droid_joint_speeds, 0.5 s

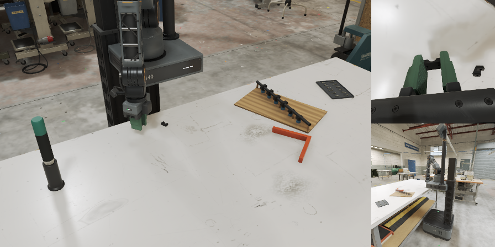R joints 31 38 131 -1 11 -68, 332 -164 41, 0 0 -100, -60 80 0, 23. Torso joints 525. Base. Camera 1289 -524 732, -72 41 -57, 50 87 -1

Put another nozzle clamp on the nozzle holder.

[-0.63, -0.07, 0.03, 0.06, 0.03, 0.85, 1.00, 0.000, 0.000, 0.000, 0.000]
